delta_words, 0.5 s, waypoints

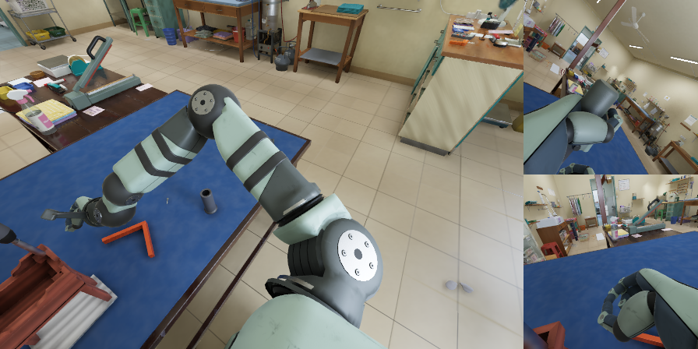R -474 465 250, -73 57 -38, -42 7 90, 0, tips 14 34 90, 17 43 92, 6 37 56, -8 35 50. L -446 278 216, 52 -3 85, 86 1 -52, 0, tips 29 -55 86, 17 -33 56, 5 -32 56, -9 -30 51. Base. Head -57 48. Camera 1417, 0 74 67, 100 0 0

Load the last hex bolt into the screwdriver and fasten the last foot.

Rt500501499i500497498m500500500r500500500 L left 15 up 5 near 30 tipaway 9 tipright 5t500498499i501495491m499493492r500491494 B500500500 E501500
